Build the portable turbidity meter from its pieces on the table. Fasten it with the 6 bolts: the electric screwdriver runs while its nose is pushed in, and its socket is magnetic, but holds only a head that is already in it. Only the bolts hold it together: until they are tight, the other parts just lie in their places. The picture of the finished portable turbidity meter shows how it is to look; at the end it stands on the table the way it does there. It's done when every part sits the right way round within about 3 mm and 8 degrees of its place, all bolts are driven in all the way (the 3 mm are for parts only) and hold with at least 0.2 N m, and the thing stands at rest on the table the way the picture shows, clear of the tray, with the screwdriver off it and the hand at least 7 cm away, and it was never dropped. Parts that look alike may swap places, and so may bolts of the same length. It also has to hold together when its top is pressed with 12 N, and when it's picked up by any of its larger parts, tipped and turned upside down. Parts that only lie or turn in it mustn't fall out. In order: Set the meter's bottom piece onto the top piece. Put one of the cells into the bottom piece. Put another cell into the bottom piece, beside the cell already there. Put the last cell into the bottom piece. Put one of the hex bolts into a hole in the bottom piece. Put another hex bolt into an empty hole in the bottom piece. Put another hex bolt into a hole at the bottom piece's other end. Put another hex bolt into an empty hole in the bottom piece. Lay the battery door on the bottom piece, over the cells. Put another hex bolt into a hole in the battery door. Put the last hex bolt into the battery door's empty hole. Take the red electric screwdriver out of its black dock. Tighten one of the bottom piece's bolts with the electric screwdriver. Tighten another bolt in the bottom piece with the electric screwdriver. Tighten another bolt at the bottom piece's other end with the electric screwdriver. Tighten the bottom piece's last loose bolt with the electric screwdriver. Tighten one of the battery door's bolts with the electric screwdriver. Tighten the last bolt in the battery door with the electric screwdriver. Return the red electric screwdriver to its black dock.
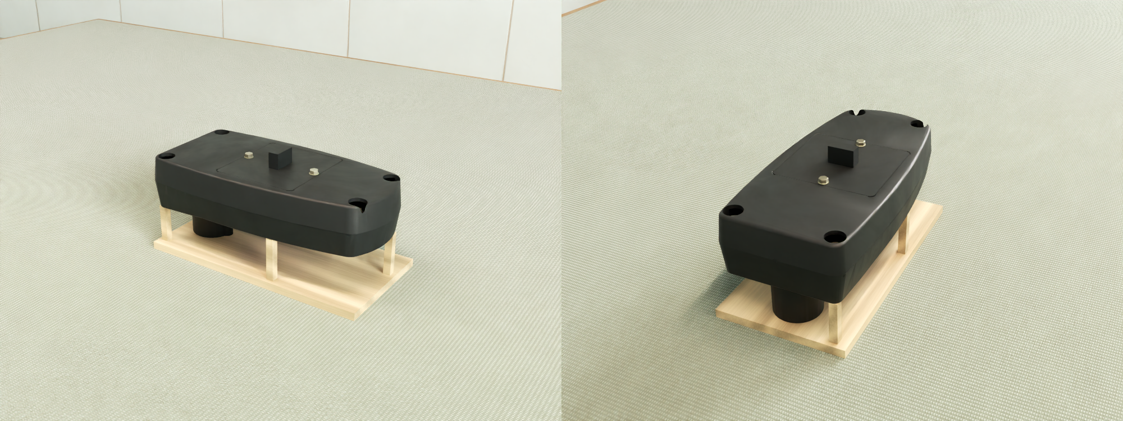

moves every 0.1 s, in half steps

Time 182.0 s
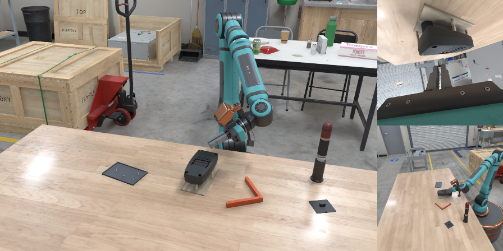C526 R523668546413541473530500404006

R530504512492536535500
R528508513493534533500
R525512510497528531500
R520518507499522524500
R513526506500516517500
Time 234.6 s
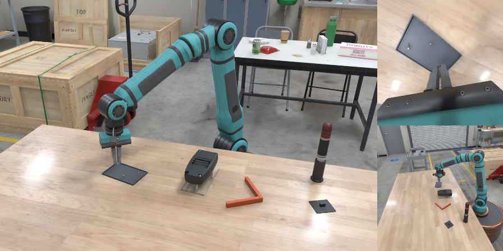C526 R434689548499600501408500461006

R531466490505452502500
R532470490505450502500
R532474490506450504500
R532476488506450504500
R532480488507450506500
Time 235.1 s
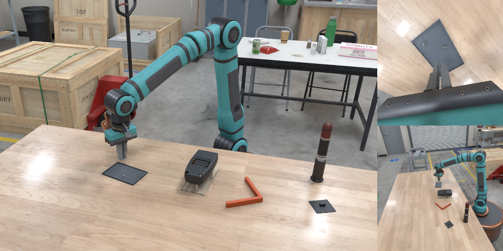C526 R440683546497600504426500433006

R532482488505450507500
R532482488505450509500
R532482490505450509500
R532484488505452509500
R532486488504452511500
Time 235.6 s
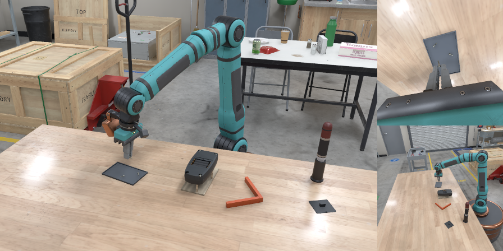C526 R446680543490599506452500412007

R531488486504452511500
R533488485502450512500
R531488486502450512500
R531488486503450514500
R531488486501452515500
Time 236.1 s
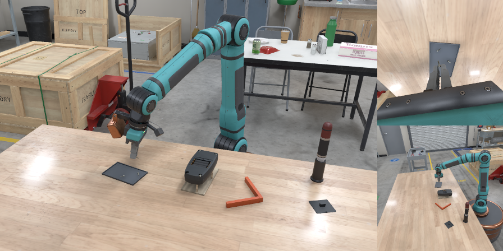C526 R452678540481598503484500401006

R532490483501452515500
R532490483499452515500
R532492483498452516500
R532490483498452516500
R532490483496452517500
